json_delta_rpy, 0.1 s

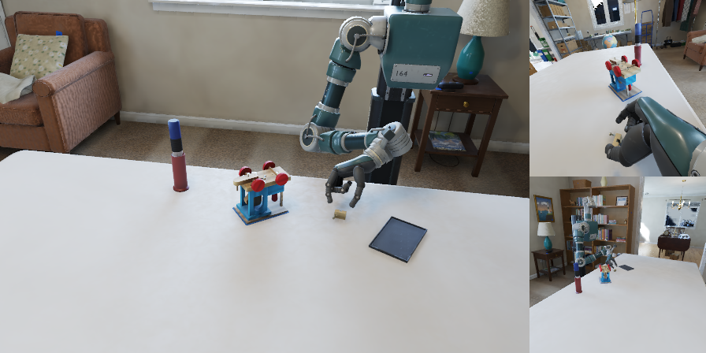R 467 -177 52, 69 -12 -71, -17 -98 0, 26, tips 15 18 124, 15 76 125, 6 44 74, -10 40 66, -21 39 59. Base. Camera 1397 -248 662, -85 -12 -51, -15 99 1

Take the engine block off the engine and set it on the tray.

{"arm": {"position": {"x": -0.3, "y": 1.0, "z": -5.2}, "rotation": {"roll": 0.2, "pitch": -0.2, "yaw": 0.0}, "grip": 0.28}}
